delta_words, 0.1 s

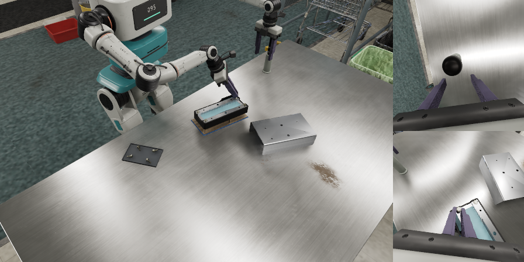R 191 897 1158, 52 85 4, -5 7 -100, 13. L 362 855 1439, 0 100 0, 69 -1 -72, 76. Base. Camera 1745, 1 70 71, 100 -1 0

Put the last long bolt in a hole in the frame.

R right 0 close 6 B500500500
